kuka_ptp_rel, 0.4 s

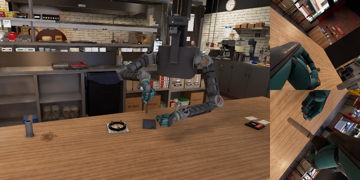R joints 65 25 -69 90 36 -42 -64, 700 10 256, 96 -3 -27, -8 92 -38, 0, tips 37 65 102, 20 36 71, 5 37 70, -9 33 65. L joints 16 24 -34 89 -26 -7 147, 641 73 125, 46 -89 -4, -88 -46 7, 0, tips 19 -41 105, 19 -54 107, 6 -45 63, -11 -43 56. Torso joints 324. Base. Camera 1716 474 623, -86 -44 -27, -47 88 3

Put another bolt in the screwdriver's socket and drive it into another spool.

R: PTP_REL {A1 -0.02, A2 -0.11, A3 0.01, A4 -0.03, A5 -0.10, A6 -0.03, A7 0.09}
R: SET_ring({ring_x -1.9, ring_y -1.0, ring_z -0.1})
L: PTP_REL {A1 -1.13, A2 -15.04, A3 8.74, A4 -11.84, A5 -3.48, A6 18.69, A7 -7.04}
